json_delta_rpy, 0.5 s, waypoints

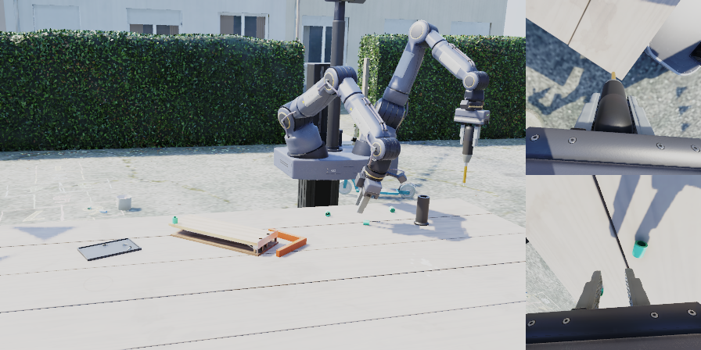R 516 -126 57, -38 -14 -92, 90 -28 -33, 31. L 374 371 231, 0 0 -100, -88 -47 0, 36. Base. Camera 1974 -861 538, -94 26 -23, 26 96 2

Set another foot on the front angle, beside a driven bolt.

{"right": {"position": {"x": 36.3, "y": 23.2, "z": -20.2}, "rotation": {"roll": -23.3, "pitch": -12.0, "yaw": -8.1}}, "left": {"position": {"x": 0.1, "y": 0.2, "z": 1.0}, "rotation": {"roll": 0.2, "pitch": 0.1, "yaw": 0.0}, "grip": 0.18}, "base": {"forward": 0.0, "left": 0.3, "turn_left": 0.0}}
